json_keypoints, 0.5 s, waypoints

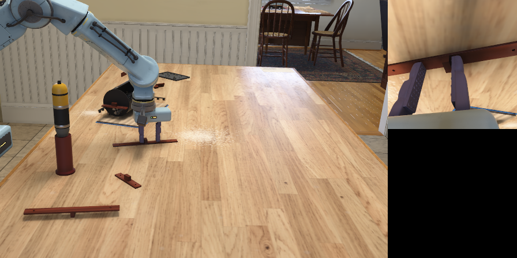R 643 59 18, 0 0 -100, -95 -32 0, 36. Base. Camera 822 -1148 488, -3 94 -34, 100 4 3
{"arm": {"points": [643.6, 59.5, 137.6, 670.1, 68.2, 17.5, 616.8, 50.5, 17.6]}, "base": [0.0, 0.0, 0.000]}

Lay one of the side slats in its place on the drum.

{"arm": {"points": [643.7, 59.2, 137.6, 655.8, 63.4, 17.5, 631.1, 55.2, 17.6]}, "base": [0.0, 0.3, 0.000]}
